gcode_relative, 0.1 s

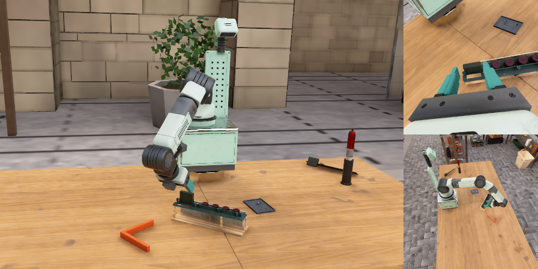R 441 -164 131, -60 44 -67, 59 80 0, 55. Camera 1820 -398 693, -94 20 -26, 20 98 3

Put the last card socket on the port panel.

G91 G1 X0.5 Y-0.7 Z3.7
